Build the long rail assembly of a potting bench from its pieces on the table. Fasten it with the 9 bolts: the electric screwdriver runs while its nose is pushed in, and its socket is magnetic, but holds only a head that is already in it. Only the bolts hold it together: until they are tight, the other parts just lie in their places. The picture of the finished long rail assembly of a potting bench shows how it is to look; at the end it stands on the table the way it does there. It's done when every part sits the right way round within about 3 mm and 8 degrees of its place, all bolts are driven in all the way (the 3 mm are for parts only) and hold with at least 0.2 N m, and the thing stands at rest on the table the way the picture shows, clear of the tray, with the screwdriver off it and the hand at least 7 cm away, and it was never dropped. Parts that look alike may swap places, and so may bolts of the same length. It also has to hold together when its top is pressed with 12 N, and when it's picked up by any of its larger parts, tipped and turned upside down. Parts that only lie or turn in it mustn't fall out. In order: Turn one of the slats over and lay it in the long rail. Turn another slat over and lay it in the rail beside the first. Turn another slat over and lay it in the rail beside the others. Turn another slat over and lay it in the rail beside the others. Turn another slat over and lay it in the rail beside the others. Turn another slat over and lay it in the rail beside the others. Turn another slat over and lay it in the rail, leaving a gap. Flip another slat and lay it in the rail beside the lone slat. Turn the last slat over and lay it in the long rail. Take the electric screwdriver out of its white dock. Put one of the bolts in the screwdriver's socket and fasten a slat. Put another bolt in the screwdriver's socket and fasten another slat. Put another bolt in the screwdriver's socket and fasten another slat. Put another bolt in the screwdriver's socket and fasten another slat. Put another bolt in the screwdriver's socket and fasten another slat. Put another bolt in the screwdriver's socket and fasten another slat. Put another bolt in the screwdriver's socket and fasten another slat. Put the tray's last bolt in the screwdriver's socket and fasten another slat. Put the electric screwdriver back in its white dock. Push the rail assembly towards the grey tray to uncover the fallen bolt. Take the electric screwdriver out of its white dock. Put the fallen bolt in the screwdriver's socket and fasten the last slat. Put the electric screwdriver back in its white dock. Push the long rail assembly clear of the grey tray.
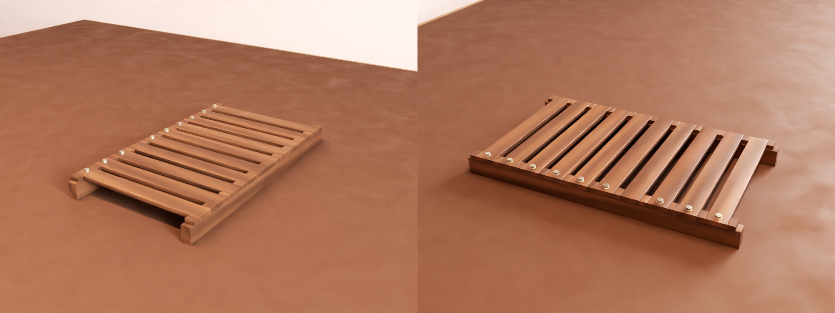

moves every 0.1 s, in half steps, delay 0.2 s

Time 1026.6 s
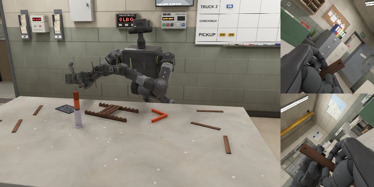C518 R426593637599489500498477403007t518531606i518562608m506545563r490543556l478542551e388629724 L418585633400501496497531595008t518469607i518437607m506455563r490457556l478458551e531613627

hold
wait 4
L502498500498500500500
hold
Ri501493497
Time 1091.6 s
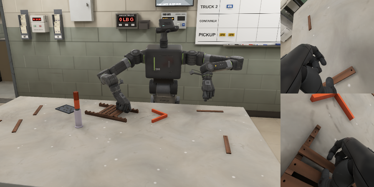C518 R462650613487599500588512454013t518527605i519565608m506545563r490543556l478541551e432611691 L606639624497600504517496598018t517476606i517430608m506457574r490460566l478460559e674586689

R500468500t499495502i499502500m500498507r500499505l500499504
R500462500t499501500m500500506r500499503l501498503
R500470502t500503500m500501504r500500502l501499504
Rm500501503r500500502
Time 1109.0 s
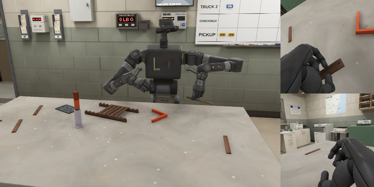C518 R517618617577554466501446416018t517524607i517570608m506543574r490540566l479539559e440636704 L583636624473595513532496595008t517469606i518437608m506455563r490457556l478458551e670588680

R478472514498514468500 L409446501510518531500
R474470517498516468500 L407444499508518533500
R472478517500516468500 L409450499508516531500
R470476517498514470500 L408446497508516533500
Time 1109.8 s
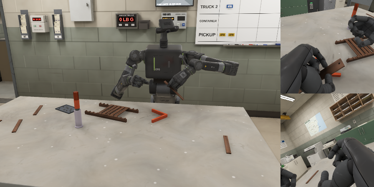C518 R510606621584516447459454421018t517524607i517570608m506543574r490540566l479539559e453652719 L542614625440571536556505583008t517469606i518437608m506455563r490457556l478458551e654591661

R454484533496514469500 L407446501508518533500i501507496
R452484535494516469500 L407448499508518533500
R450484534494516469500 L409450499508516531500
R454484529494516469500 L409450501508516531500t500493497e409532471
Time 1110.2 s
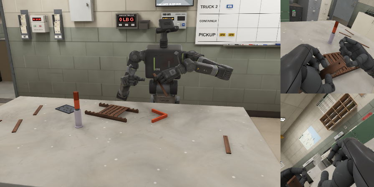C518 R502602626579495438441463428018t517524607i517570608m506543574r490540566l479539559e463659728 L521602626431554549564514575008t517469606i518437608m506455563r490457556l478458551e640596652

R463482522494514469500 L409450503508516531500
R483482506495510477500 L421456503507514529500
R510482487497506490500 L441470501506510521500
R520486482e529500473 L466482500505506513500
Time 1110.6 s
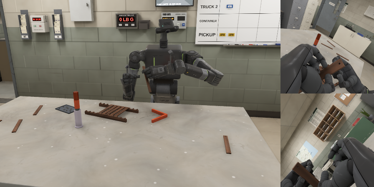C518 R494597631568476431427475437018t517524607i517570608m506543574r490540566l479539559e476663735 L501591626428534561569524568008t517469606i518437607m506455563r490457556l478458551e620603646

hold
L500496504
hold
hold
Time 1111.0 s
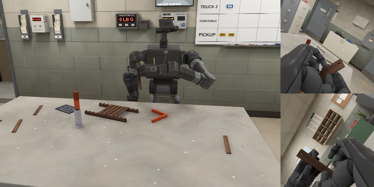C518 R496594628565472429424478439018t517524607i517570608m506543574r490540566l479539559e483663731 L492587626429525566570529565008t517469606i518437607m506455563r490457556l478458551e610607645

hold
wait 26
R504496496498498498500
R511496489496496496500
R516494486497494494500
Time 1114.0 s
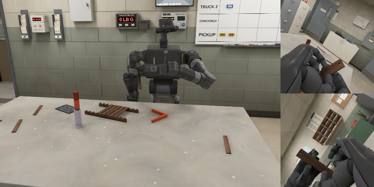C518 R496594629565472429424478439018t517524607i517570608m506543574r490540566l479539559e483663732 L492587626429525565570529565008t517469606i518437607m506455563r490457556l478458551e610607645

R518494484497494494500
R518492486496496496500
R518490486498498498500
R515490490
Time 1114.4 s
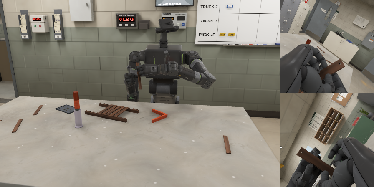C518 R498594626566468432425480437018t517524607i517570608m506543574r490540566l479539559e483663729 L492587626429525565570529565008t517469606i518437607m506455563r490457556l478458551e610607645

R513492493
R506496497
hold
hold
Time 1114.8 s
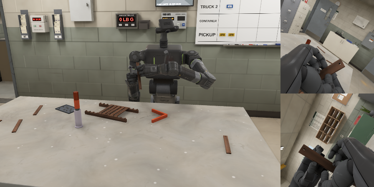C518 R502592623566467433426480436018t517524607i517570608m506543574r490540566l479539559e486662725 L492587626429525565570529565008t517469606i518437607m506455563r490457556l478458551e610607645

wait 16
R502496500
R502496500498498502500t500501500i500499500
Rt500505500i500495500
hold
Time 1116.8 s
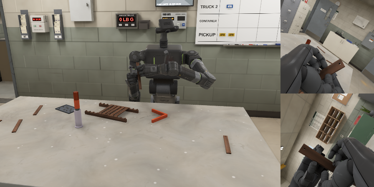C518 R502592623566467433426480436018t517524607i517570608m506543574r490540566l479539559e486662725 L492587626429525565570529565008t517469606i518437607m506455563r490457556l478458551e610607645

R500496502i501495500
Ri501495500
Rt501502500i501495500
Rt500502500i500495500
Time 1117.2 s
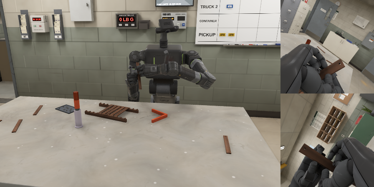C518 R502592623567467434426479436011t517528607i518565608m506543574r490540566l479539559e485662725 L492587626429525565570529565008t517469606i518437607m506455563r490457556l478458551e610607645

Rt500501499i500499499
Ri500497498m500500499r500500499
Rt500503498i501495497m500500497r500500497l500501498
Rt501504498i501494497l501500497
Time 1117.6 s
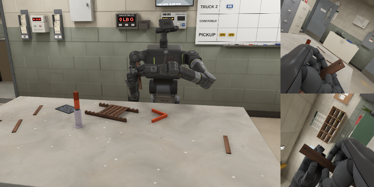C518 R502592623567467434426479436009t517529607i518562609m506543574r490540566l479539559e485662725 L492587626429525565570529565008t517469606i518438607m506455563r490457556l478458551e610607645

Rt501505498i501493497m500500497r500500497l501501497
Rm500500497r500500497l501501497
Rm500500497r500500497
Rt500504498m500500497r500500497l500500498
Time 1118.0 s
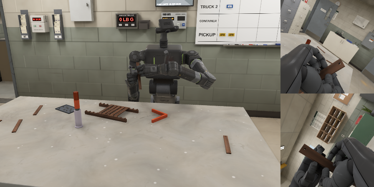C518 R502592623567467434426479436007t518530606i518561608m506544571r490540563l479539557e485662725 L492587626429525565570529565008t517469606i518438607m506455563r490457556l478458551e610607645

Rm500500497r500500497l500500498
Rm500500497l500500498
Rm500500497r500501498l500501498 Lt499493497
Rm500500497
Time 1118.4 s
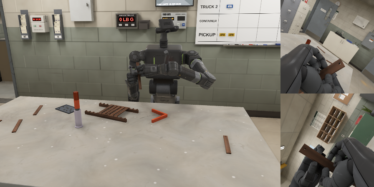C518 R502592623567467434426479436007t518531606i518562608m506544567r490540559l479540554e485662725 L492587626429525565570529565008t517469606i518437607m506455563r490457556l478458551e610607645

Rm500501498r499501498l500501499
Rl500501499
Rm500501499r499501499
Rr500502499
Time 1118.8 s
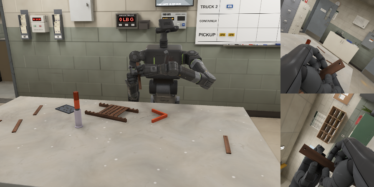C518 R502592623567467434426479436007t518531606i518562608m506544563r490541557l479541552e485662725 L492587626429525565570529565008t517469607i518437607m506455563r490457556l478458551e610607645

Li501507497
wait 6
Rt499503498
hold
hold
hold
hold
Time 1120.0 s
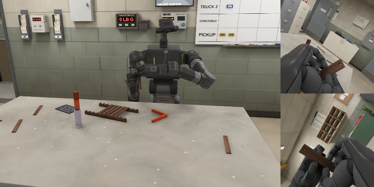C518 R502592623567467434426479436007t517531606i518562608m506545563r490543556l478542551e485662725 L492587626429525565570529565008t517469607i518438607m506455563r490457556l478458551e610607645

hold
hold
hold
Rt500503498
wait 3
Lt500495498i501505498
Lt500499499i500501499
Lt500501500i500499500
Lt500502500i500498500
Lt500503500i500498500
Lt500505500i500496500m500501502r500501502l500501501
Lt500505500i499494500m500501506r500502504l500502504
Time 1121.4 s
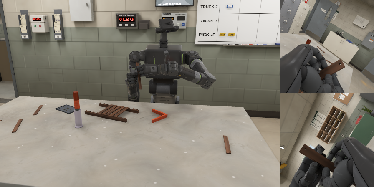C518 R502592623567467434426479436007t517531606i518562608m506545563r490543556l478542551e485662725 L492587626428525565570529565009t517470606i518437607m506455563r490457556l478458551e610607645

Lt500504500m500502507r501503505l501503504
Lm500501507r500501506l501501505
Lm500500505r500500504
R500498502 L504496498m500499504r500499503l500500503
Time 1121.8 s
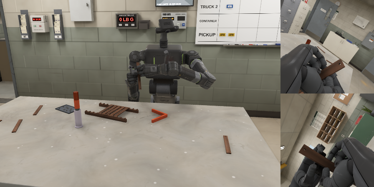C518 R502592623567467434426479436007t517531606i518562608m506545563r490543556l478542551e485662725 L492587626429525565570529565017t517475606i517431607m506457568r490459559l478460554e610607645

R497502506 L515492490r500500502
R493504509 L529488479r500500502l500500502
R493502511 L533484476
R493502509500500502500 L533484478r500501501l501500501
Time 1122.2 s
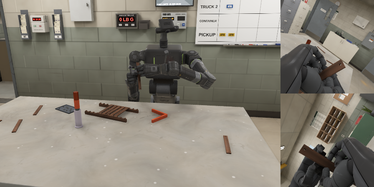C518 R501592623567467434426479436007t517531606i518562608m506545563r490543556l478542551e484662725 L493586625429525565570529565018t517476606i517430607m506457574r490459564l478461558e611607645

R491504505503498508500 L526488487498500500500r500501501
R492508503504496515500 L521496496495500495500
R490512499507492525500 L522500503493500493500e522482499
R488518497510490531500 L530500503491500489500
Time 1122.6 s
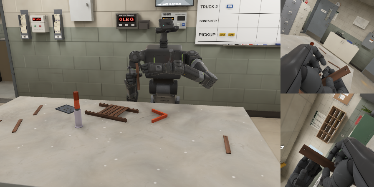C518 R500594624568469434427478435007t517531606i518562608m506545563r490543556l478542551e480662727 L500584621428525565570529565018t517476606i517430607m506456574r490460566l479461559e613606645

R485520494512490536500 L540502503489500487500
R487522494512490536500 L548500504488500484500
R489518495510488535500 L550502502486500484500
R489518495508488535500 L550502504486502484500
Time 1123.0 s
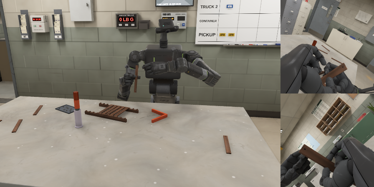C518 R496599624577489437437468429007t517531606i518562608m506545563r490543556l478542551e460657727 L506585621431534563572528564018t517476606i517430607m506456574r490460566l479461559e619602645

R489518495508488537500 L550502504486502484500
R489518495508488537500 L548502504486500484500
R490518497508486537500 L550502504486500484500
R490520497506486537500 L552502504488500484500
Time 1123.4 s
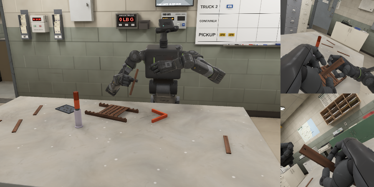C518 R493605623582513444453459422007t517531606i518562608m506545563r490543556l478542551e438644727 L517586620436548559575526561018t517476606i517430607m506456574r490460566l479461559e627598647

R488520497506486535500 L550502502488500484500
R489520495506486537500 L550502502486502482500
R491518495504486537500 L550502502486502482500e531474512
R493520495504484535500 L550502504486500484500
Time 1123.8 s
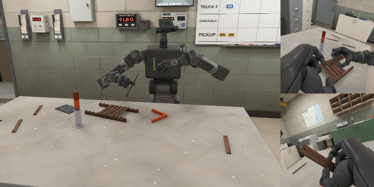C518 R489610622580537453472453416007t517531606i518562608m506545563r490543556l478542551e423627725 L528588620441561554578523559018t517476606i517430607m506456574r490460566l479461559e635595649

R495520495504484535500 L550500504486500484500
R495520495504484537500 L550502504488500484500
R495522495504482535500 L550502504488500484500
R493522493504482535500 L550502504486500482500
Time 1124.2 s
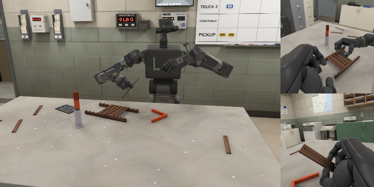C518 R485616621572558462494451413007t517531606i518562608m506545563r490543556l478542551e419619721 L539589620450572547580519556018t517476606i517430607m506456574r490460566l479461559e641590652

R493520493504482535500 L550502502486502482500
R493520495504480535500 L550502502486502484500
R493522495504480533500 L548502502486500484500
R491522495502480532500 L546502503488500484500
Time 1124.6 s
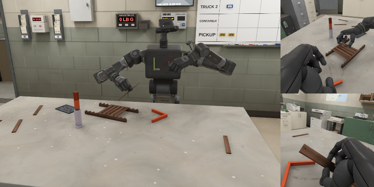C518 R481621620560576473518455413007t517531606i518562608m506545563r490543556l478542551e420616715 L550590619459582540582515555018t517476606i517430607m506456574r490460566l479461559e647587655

R491522495502480532500 L546502503488500484500
R493522493504478533500 L548502504486500484500
R493522493504476533500 L550502504486500482500e526484521
R493520493504476531500 L550504504486500482500
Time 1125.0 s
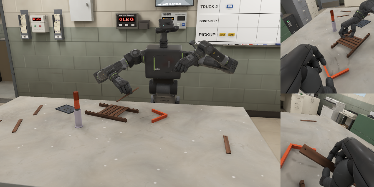C518 R477625619543588483540464416007t517531606i518562608m506545563r490543556l478542551e422614708 L561591619468589532584511553018t517476606i517430607m506456574r490460566l479461559e652585659

R493520495505476529500 L548504504488500484500
R493518495505476529500 L546504503488502484500
R493522495507474529500 L546504503486502484500
R493526493507474527500 L546504505486500484500
